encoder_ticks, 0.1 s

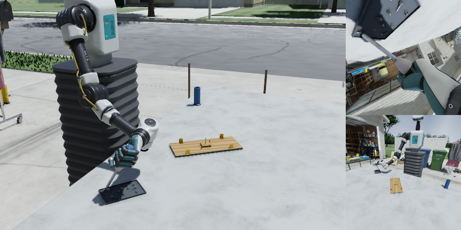R joints 20 13 48 -73 -78 -13, 404 -536 162, -49 -85 21, 68 -52 -52, 0, tips 36 63 103, 20 35 70, 5 34 70, -9 31 65, -22 30 63. Torso joints 430. Base. Camera 1030 -1351 692, -40 84 -35, 91 42 -1
2271,2198,2598,1215,1166,1900,0,36,63,103,20,35,70,5,34,70,-9,31,65,-22,30,63,430,0,0,2048

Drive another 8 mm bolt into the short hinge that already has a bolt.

2277,2197,2593,1233,1232,1816,0,35,65,102,21,46,54,5,44,61,-10,44,54,-22,39,46,430,0,0,2048
